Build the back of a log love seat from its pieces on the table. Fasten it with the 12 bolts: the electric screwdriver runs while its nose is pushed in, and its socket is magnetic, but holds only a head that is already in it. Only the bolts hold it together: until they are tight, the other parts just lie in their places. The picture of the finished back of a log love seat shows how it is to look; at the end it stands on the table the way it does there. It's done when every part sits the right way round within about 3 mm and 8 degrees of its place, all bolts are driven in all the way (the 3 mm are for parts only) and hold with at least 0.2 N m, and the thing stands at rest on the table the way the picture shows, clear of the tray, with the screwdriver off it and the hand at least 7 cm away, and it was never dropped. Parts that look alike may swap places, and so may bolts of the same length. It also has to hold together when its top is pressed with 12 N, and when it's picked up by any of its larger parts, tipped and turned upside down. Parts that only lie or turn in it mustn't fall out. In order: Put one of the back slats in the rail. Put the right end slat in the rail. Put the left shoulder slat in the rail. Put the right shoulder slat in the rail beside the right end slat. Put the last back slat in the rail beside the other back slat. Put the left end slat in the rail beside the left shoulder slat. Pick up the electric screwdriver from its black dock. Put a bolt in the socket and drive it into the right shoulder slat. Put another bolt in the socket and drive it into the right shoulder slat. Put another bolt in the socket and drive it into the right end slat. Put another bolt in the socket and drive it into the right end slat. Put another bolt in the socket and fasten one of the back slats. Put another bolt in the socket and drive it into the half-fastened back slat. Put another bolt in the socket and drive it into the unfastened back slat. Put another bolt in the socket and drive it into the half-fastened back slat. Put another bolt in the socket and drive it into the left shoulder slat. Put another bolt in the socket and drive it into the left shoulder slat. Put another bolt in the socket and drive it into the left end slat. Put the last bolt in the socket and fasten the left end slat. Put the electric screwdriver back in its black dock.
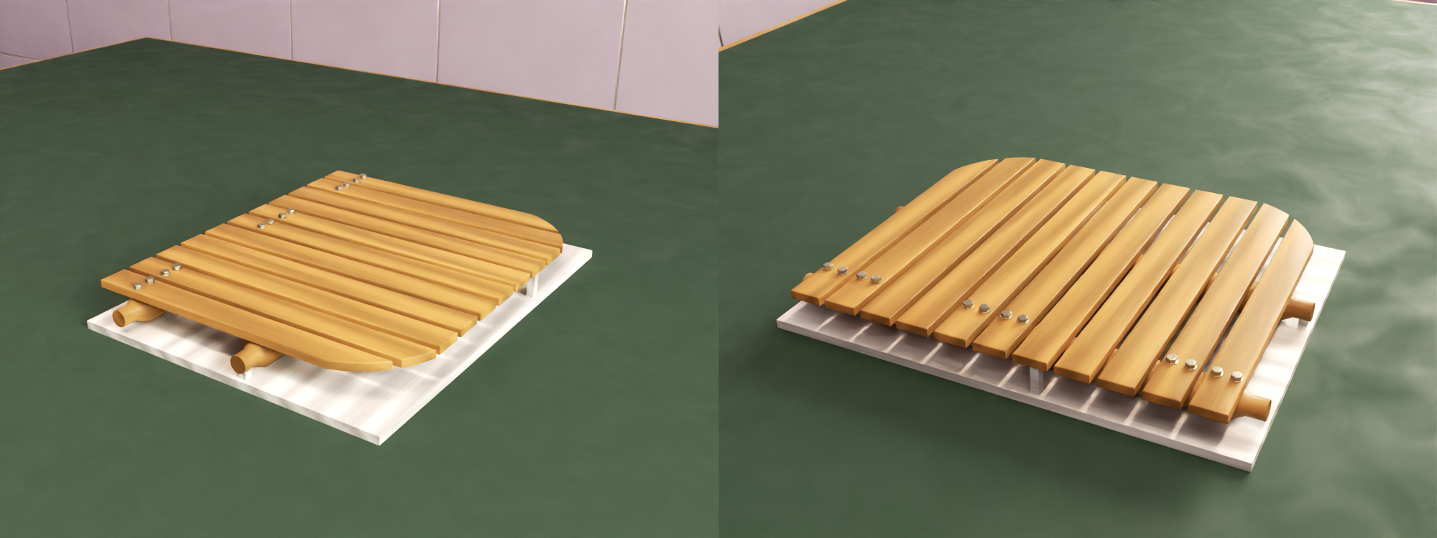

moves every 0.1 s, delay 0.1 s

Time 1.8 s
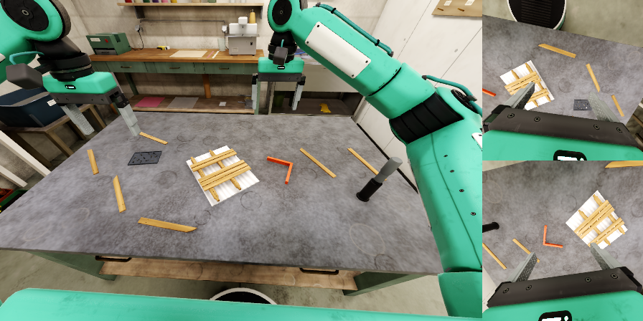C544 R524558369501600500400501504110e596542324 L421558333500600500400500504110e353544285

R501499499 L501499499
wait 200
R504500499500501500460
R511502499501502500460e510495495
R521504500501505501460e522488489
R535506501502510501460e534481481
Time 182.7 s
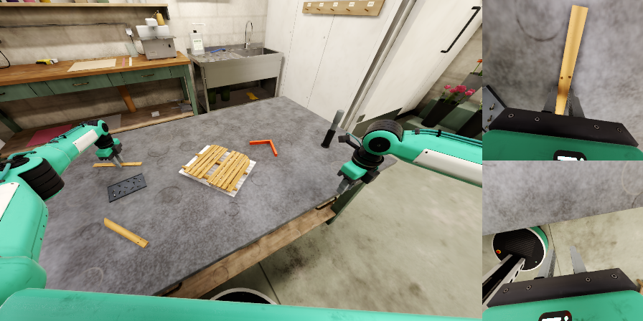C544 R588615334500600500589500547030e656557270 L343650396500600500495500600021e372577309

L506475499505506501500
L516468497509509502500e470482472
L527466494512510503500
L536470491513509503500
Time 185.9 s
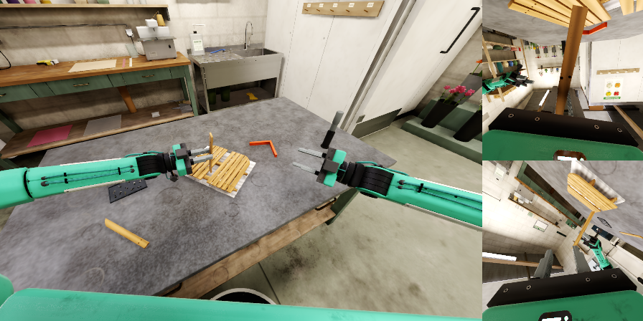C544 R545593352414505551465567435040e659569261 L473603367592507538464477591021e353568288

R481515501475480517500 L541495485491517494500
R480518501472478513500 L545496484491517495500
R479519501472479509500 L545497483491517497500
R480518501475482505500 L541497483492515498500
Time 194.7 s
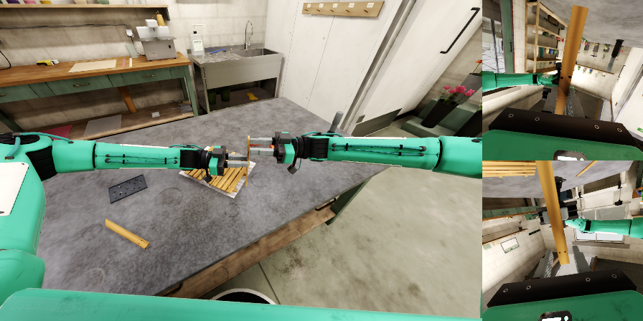C544 R506584354400500504496500400040e634553302 L506602355600501496504500600021e377563315

R497500499
R499499499
hold
R500499499500500500460
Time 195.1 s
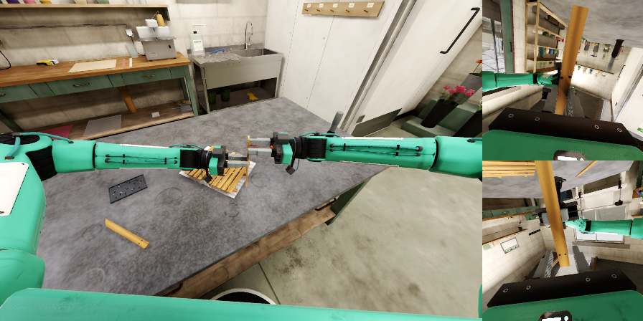C544 R505584354400500504496500400040e633553303 L506602355600501496504500600021e377563315

R500499499
hold
hold
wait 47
L500499499500500500520
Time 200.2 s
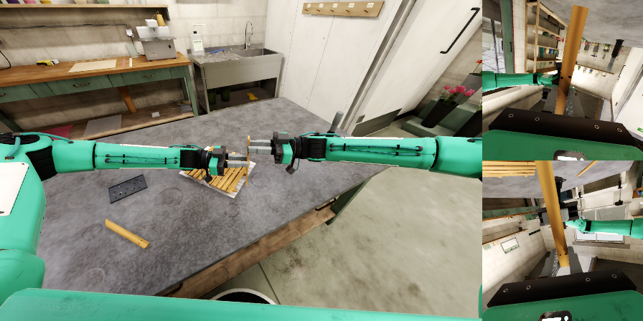C544 R505584354400500504496500400021e633553303 L506602355600501496504500600021e377563315

hold
hold
hold
hold
L495499499
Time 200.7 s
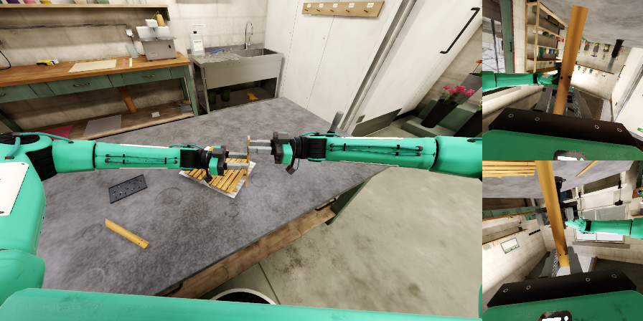C544 R505584354400500504496500400021e633553303 L506602355600501496504500600041e377563315

L487500500
R505499499 L475500499503500502500
R512499499 L463501496508501506500
R505496502502500496500 L457502492515501510500
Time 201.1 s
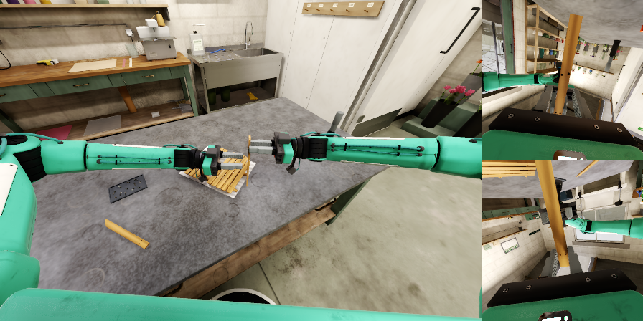C544 R507584354400500504496500400021e633553302 L499602354600503496504498600041e374561312

R487492508506499491500 L457503489521503514500
R471490513509498487500 L459505487525505517500
R464493515511498483500 L461506487527507519500
R463498514512497480500e453449522 L464507485528509520500e483480474
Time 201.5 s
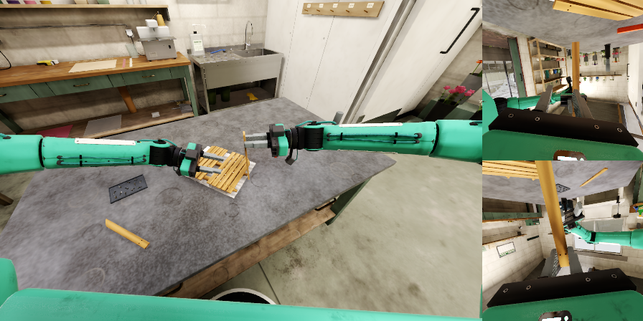C544 R500582359401513502499509400021e629545306 L481604350597525496512469594041e363551301

R464502511513496479500 L466507484528511520500e483490474
R467509509513494478500 L467507484527514520500e485494476
R469515508514493477500 L468505485527516521500e487495478
R473522507513492477500 L468505485526518522500e488499480
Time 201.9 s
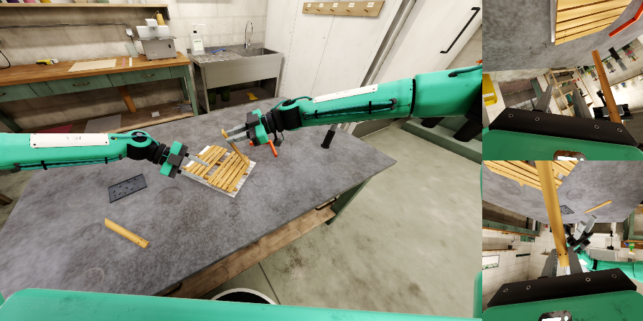C544 R485583364409542500512527405021e608523313 L467606344584554496540442571041e356543289

R478527506513491477500 L468505485524520522500e490501483
R482530506512489477500 L468505485522522522500e492502486
R485532506511488477500e434486504 L468504485520523522500
R486532505510487477500e439497506 L466503484518525522500
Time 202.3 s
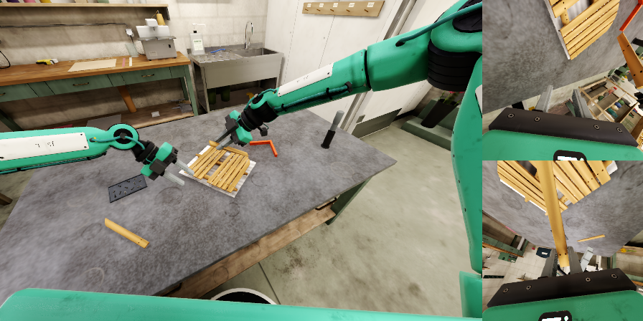C544 R476595367428570498537536414021e580509316 L453609338562578497574442533041e351544280

R487532505509486477500e444506506 L465503484516526522500
R487532505508485477500e447514507 L465503483514527522500e495503490
R487532505507485478500e450521507 L464503482511527521500
R486533505506485479500e452529509 L461503482508527521500
